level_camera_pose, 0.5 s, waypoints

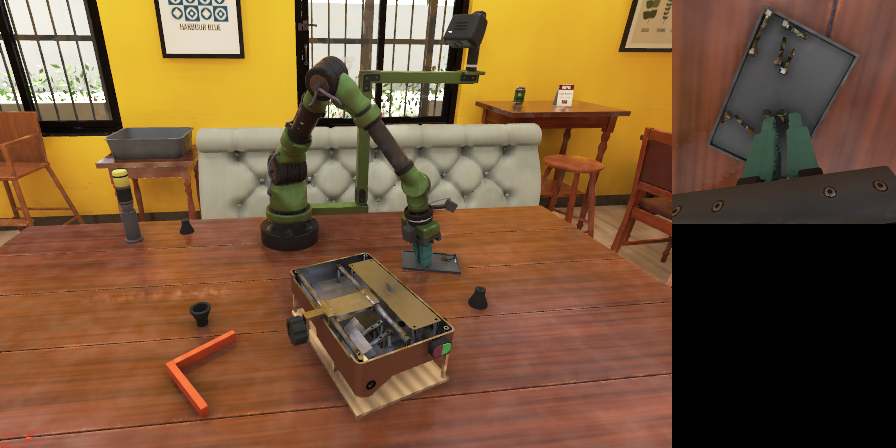R 234 517 914, 20 97 11, 47 0 -88, 13. Camera 535, 0 42 91, 100 -1 0
R558629478520597511547500412013

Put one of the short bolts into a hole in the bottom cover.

R564629481520597510547500412013
